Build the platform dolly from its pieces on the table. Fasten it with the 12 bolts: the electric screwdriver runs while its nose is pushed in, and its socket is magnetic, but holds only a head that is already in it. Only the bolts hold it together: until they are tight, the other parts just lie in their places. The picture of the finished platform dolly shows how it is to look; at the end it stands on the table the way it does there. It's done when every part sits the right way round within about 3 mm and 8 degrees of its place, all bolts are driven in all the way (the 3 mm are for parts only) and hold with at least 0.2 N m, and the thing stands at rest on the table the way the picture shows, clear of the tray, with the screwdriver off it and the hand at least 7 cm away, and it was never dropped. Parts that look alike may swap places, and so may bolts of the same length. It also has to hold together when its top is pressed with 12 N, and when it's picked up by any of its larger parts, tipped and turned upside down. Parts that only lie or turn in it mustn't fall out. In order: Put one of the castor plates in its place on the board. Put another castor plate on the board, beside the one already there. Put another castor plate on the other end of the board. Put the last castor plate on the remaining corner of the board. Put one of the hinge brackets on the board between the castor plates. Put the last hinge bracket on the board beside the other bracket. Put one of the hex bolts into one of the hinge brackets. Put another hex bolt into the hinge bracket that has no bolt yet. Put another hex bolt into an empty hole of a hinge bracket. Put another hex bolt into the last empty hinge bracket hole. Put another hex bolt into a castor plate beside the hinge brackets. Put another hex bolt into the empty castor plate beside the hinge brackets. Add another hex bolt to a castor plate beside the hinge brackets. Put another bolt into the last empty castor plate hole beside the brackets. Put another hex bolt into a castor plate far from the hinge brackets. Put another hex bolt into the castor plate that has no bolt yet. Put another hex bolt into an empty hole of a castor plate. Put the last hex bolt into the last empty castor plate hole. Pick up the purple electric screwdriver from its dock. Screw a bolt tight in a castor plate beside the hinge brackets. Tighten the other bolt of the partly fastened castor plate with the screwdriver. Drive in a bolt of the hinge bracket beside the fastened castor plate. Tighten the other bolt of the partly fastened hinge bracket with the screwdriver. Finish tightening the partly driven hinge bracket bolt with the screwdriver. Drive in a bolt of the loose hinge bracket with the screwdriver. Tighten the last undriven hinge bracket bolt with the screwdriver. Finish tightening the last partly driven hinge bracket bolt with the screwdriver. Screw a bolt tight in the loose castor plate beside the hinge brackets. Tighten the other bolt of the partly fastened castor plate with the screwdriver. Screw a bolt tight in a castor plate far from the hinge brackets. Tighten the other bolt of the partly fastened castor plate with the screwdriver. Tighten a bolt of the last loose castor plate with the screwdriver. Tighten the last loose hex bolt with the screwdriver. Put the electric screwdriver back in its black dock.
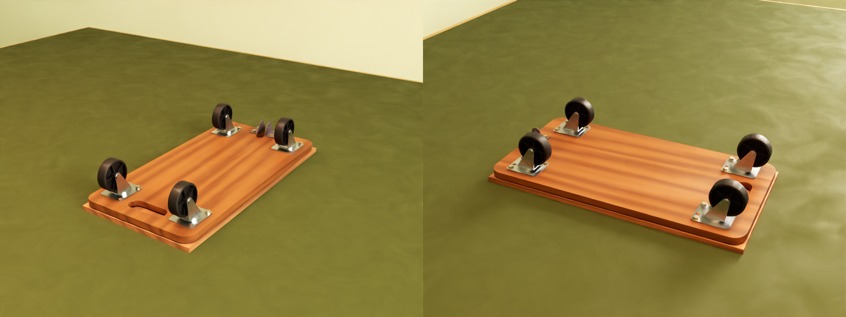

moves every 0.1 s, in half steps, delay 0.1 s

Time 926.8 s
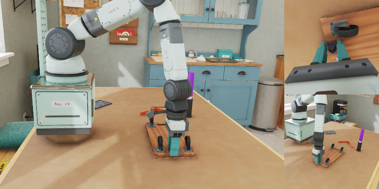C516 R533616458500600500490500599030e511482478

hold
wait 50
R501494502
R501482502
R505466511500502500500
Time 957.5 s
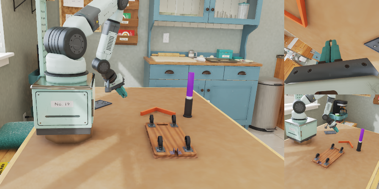C516 R489600584551578537415553506006e471473556

R582494436462480494500
R577494434462480496500
R572492432465478497500e506478475
R568492425466478499500e519480466
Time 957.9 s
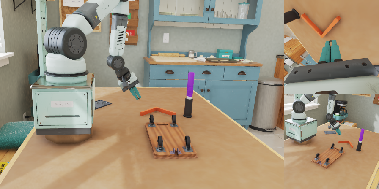C516 R504599571550583524418555481006e473468549

R566494415468478502500e540484450
R565496409469476504500e552486437
R558498412469476506500e549488436
R546500420474478506500e543492442
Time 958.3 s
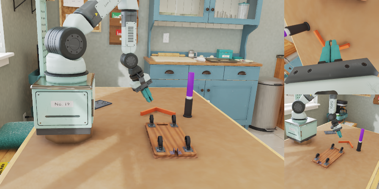C516 R518598553546588512423546455006e482465537

R541502423478478506500
R536504423479480508500e533498449
R531504425482480509500
R528504424482478509500e529500446
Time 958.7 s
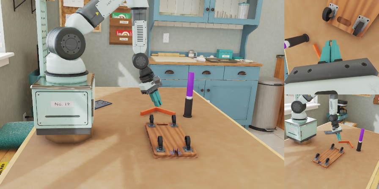C516 R526598537540592503429533438006e490464526

R527504427485478510500
R525502428485478510500e521498452
R524500424486478511500
R515500424487478511500e516498450
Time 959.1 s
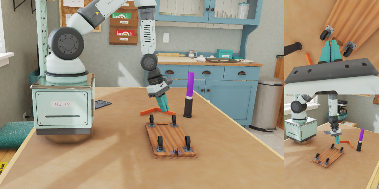C516 R532599521533594498439520423006e495464516

R512502423489478510500
R511504421490478511500
R510504420491478513500
R505504422493478512500
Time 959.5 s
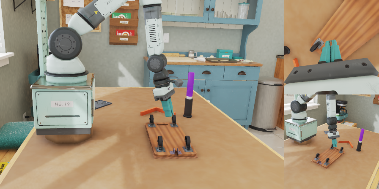C516 R535599504526597495451509413006e498464505

R502506426494478510500
R499508425495478509500
R498506426496478511500
R494506427498478510500e507506450
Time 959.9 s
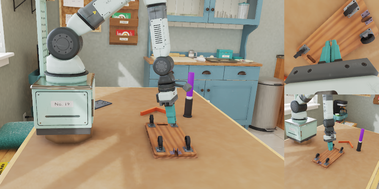C516 R535601486518598495468501405006e500465493

R491508431498478510500
R489512426500476509500
R486512429500478509500
R484512443502480508500e505512460
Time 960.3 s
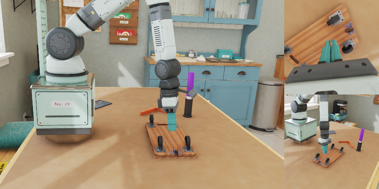C516 R533602473513599496481499402006e501467483

R486514449501482506500
R486518453503484505500
R488520461502488504500
R492518475501492502500
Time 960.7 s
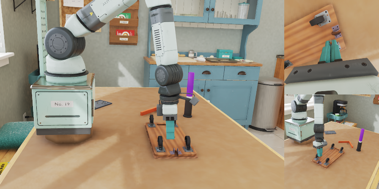C516 R530606462508600499493499400006e503470475

R495516485499494503500
R498510492
R501502497500500500500
hold
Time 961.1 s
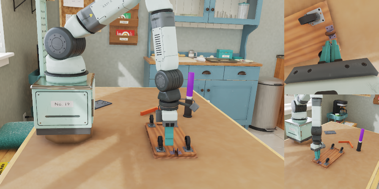C516 R529609459507600499497499400006e504472473

hold
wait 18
R498504501
R495514504
R496522506
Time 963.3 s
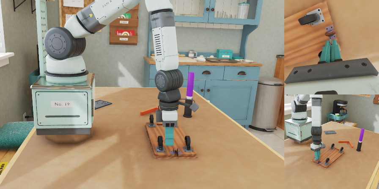C516 R529610460507600499496499400006e504473472

R502522504
R504516500
R502514499
R500510500
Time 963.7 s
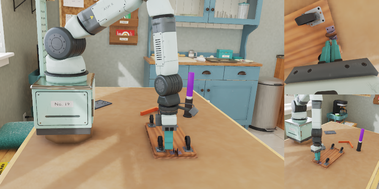C516 R529613460507600499496499400006e506476471

R502506499
R502504499
R500504500
R498502501
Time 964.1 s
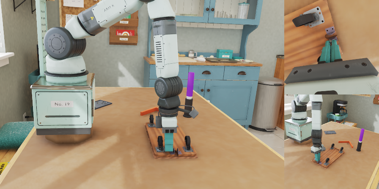C516 R529615460507600499496499400006e506477470

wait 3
R501502502
hold
R500504500
hold
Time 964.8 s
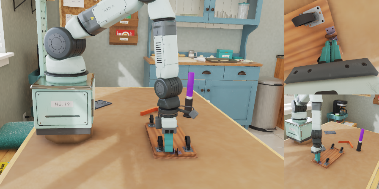C516 R529615460507600499496499400006e506477470

hold
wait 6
R502502499
R503500501
R503498501
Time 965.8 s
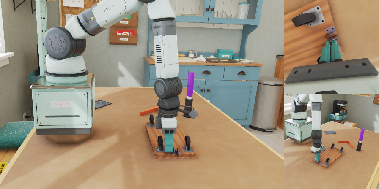C516 R529615460507600499496499400006e506477470

R500500500
hold
hold
hold
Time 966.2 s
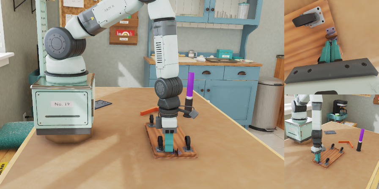C516 R529615460507600499496499400006e506477470

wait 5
R501502502
hold
R499504503
R498504501
hold
hold
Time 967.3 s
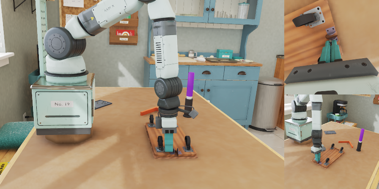C516 R529615460508600499496499400006e506477470

hold
hold
hold
R498502501
R499498498
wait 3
R501500497
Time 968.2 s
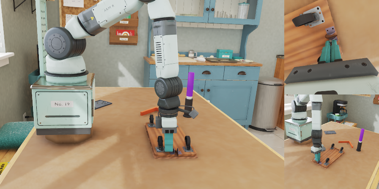C516 R529615460507600499496499400006e506477470

hold
hold
R498500501
hold
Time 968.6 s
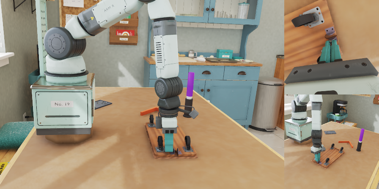C516 R529615460507600499496499400006e506477470

R500500500
R503502501
R500502500
R498502501
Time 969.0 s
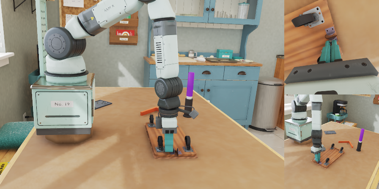C516 R529615460507600499496499400006e506477470

hold
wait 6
R501502502
hold
R501504502
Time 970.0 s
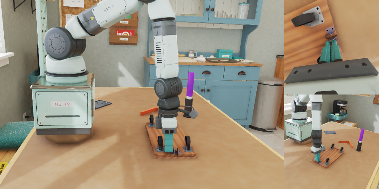C516 R529615460507600499496499400006e506477470

R501506502500500500514
R501506502500500500505
hold
hold
hold
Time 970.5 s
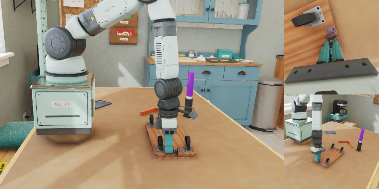C516 R529616460507600499496499400011e507478470

hold
hold
hold
hold
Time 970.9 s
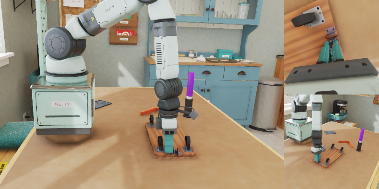C516 R529616460507600499496499400011e507478470

hold
hold
hold
hold
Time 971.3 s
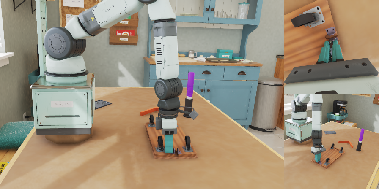C516 R529616460507600499496499400011e507478470

hold
hold
hold
hold
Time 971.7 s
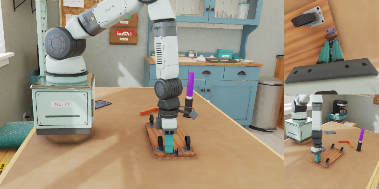C516 R529616460507600499496499400011e507478470

hold
hold
hold
hold
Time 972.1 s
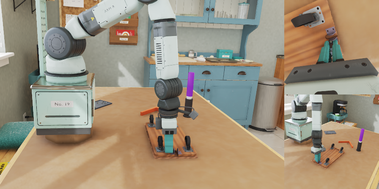C516 R529616460507600499496499400011e507478470

hold
hold
hold
hold
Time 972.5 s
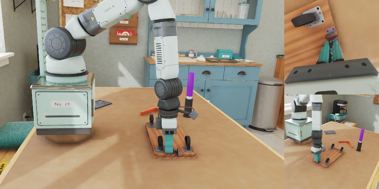C516 R529616460507600499496499400011e507478470

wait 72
R497492499
R497484499
R497468504
R499454512503498501500
